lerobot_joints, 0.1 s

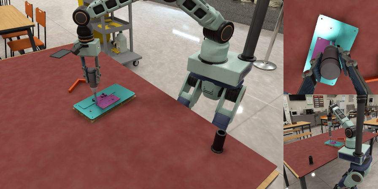R joints 19 50 -29 68 24 68 100, 537 -349 176, 0 1 -100, 53 -85 -1, 36. Torso joints 331. Base. Camera 1048 390 671, -63 -54 -56, -65 76 -1
{"j1.pos": 18.9, "j2.pos": 49.5, "j3.pos": -29.2, "j4.pos": 68.0, "j5.pos": 23.9, "j6.pos": 68.4, "j7.pos": 99.7, "grip.pos": 26, "t1.pos": 331.1, "forward.pos": 0.0, "left.pos": 0.0, "turn_left.pos": 0.0}

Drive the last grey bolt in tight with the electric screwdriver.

{"j1.pos": 19.2, "j2.pos": 49.7, "j3.pos": -29.0, "j4.pos": 67.6, "j5.pos": 24.0, "j6.pos": 69.1, "j7.pos": 99.7, "grip.pos": 15, "t1.pos": 330.8, "forward.pos": 0.1, "left.pos": 0.2, "turn_left.pos": 0.0}
